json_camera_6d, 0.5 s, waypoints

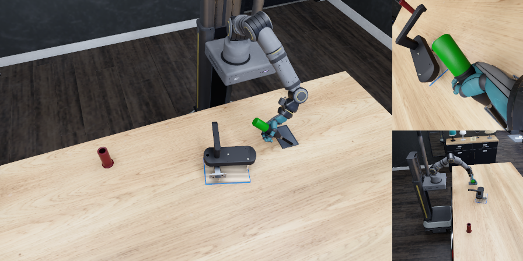R 296 39 1183, -22 91 -34, -58 16 80, 0, tips 13 42 101, 19 48 102, 4 33 101. Base. Camera 1789, 0 -62 -79
{"arm": {"position": [0.296, 0.039, 1.183], "rotation": [-0.788, -0.372, -0.492, -0.576, 0.159, 0.802], "gripper": 0.000, "thumb": [0.013, 0.042, 0.101], "index": [0.019, 0.048, 0.102], "middle": [0.004, 0.033, 0.101]}, "base": [0.000, 0.000, 0.000]}

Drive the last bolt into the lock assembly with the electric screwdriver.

{"arm": {"position": [0.311, 0.035, 1.185], "rotation": [-0.788, -0.370, -0.492, -0.575, 0.156, 0.803], "gripper": 0.000, "thumb": [0.006, 0.053, 0.095], "index": [0.018, 0.040, 0.099], "middle": [0.005, 0.038, 0.105]}, "base": [0.000, 0.001, 0.000]}
